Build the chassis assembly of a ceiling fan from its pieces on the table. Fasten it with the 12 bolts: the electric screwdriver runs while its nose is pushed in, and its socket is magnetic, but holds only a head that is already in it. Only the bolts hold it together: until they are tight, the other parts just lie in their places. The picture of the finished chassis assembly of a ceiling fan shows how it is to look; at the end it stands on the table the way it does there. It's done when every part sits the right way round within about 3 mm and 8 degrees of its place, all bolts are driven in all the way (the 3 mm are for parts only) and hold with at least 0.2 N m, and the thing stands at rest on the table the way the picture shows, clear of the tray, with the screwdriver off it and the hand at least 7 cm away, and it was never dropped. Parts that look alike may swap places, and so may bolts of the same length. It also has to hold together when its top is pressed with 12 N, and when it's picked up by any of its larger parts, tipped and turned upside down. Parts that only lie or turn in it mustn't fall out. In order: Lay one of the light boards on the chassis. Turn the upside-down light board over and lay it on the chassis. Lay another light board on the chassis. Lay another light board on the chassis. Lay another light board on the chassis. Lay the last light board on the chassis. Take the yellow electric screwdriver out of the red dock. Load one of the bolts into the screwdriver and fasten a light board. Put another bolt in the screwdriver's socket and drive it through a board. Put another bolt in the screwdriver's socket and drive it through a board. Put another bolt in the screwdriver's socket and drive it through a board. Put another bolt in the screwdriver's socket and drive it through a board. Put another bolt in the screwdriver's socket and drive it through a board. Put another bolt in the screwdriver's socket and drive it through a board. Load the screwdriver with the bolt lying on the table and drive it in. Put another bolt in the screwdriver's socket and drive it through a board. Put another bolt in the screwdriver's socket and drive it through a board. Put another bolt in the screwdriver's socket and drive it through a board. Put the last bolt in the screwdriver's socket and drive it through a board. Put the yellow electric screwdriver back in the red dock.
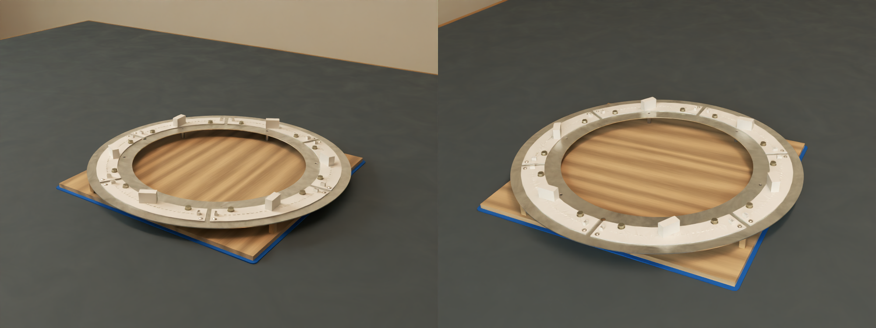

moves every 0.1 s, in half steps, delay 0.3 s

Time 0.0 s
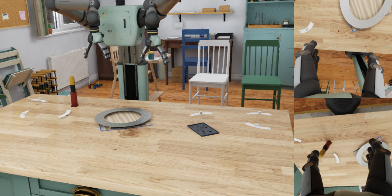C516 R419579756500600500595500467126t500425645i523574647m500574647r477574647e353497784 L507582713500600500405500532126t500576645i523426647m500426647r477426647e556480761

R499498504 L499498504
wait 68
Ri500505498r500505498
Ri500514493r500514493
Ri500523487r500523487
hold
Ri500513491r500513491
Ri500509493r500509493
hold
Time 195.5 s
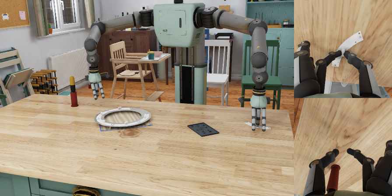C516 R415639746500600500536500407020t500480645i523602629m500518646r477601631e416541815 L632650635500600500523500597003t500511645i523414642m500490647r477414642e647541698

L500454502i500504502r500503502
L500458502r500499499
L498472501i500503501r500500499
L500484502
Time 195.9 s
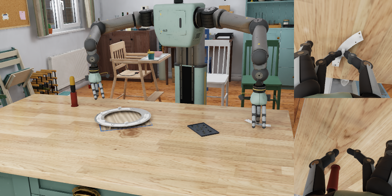C516 R415639746500600500536500407020t500480645i523602629m500518646r477601631e416541815 L633644634500600500523500597003t500511645i523418643m500490646r477417643e650538699

Li500501500r500503501
Lr500505502
hold
hold
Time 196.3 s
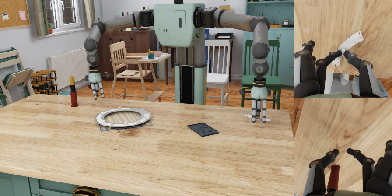C516 R415639746500600500536500407020t500480645i523602629m500518646r477601631e416541815 L632639634500600500523500597003t500511645i523422645m500490646r477418643e650537699

hold
hold
hold
hold
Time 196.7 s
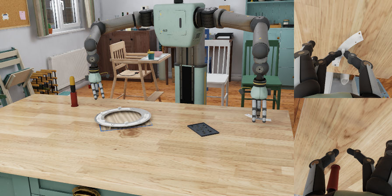C516 R415639746500600500536500407020t500480645i523602629m500518646r477601631e416541815 L632640634500600500523500597003t500511645i523423645m500490646r477422645e650537699

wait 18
L499496504500502500500
L492496506500506500500
L481496512500512500500
L458496520500524500500
L437498529500538500500
L419498535500550498500
L408498539500556498500e479498484
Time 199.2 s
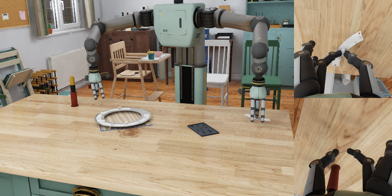C516 R415639746500600500536500407020t500480645i523602629m500518646r477601631e416541815 L628639636500600500533500595003t500511645i523423645m500490646r477422645e651537700

L403498540502558500500
L400498543502560500500
L402498543502562500500
L402496543502562500500
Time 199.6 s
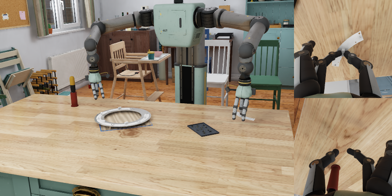C516 R415639746500600500536500407020t500480645i523602629m500518646r477601631e416541814 L612639643501600500563499578003t500511645i523423645m500490646r477422645e648536697

L405498542502560500500
L404498544502560500500e448504470
L404498544502560500500
L404498544502560500500
